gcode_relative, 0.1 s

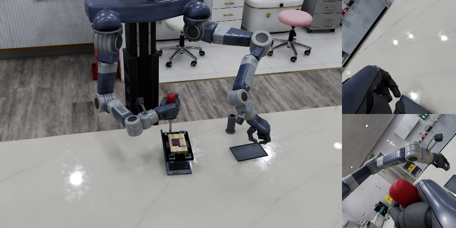R 301 16 248, -77 63 8, 63 77 9, 0, tips 35 62 103, 20 36 71, 5 36 68, -9 32 63, -22 31 60. L 540 314 84, -4 3 -100, -63 -78 0, 0, tips 18 -36 107, 19 -58 108, 6 -44 74, -10 -40 66, -22 -39 60. Base. Camera 1620 -558 1149, -76 32 -57, 38 93 2

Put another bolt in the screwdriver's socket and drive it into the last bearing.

T1 G91 G1 X0.1 Y0.1 Z0.5
T2 G91 G1 X-9.1 Y-5.5 Z-4.5 A0.1 B-0.5 C7.4 S0.0
